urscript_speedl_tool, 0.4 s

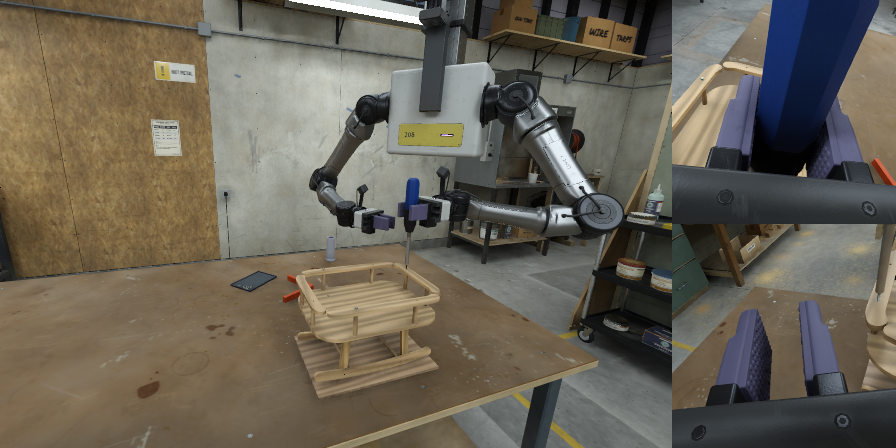R 171 243 961, 73 1 -68, -68 0 -73, 22. L 189 167 790, -87 0 -49, -49 0 87, 32. Base. Camera 519, 1 25 97, 100 -3 0

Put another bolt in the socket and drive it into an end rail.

speedl(in_tool([0.000, 0.000, 0.000, 0.00, 0.00, 0.00]), a=5) # right
rq_move(195) # right
speedl(in_tool([-0.001, -0.001, 0.002, 0.00, 0.00, 0.00]), a=5) # left
rq_move(199) # left
set_base([0.000, 0.000, 0.000])
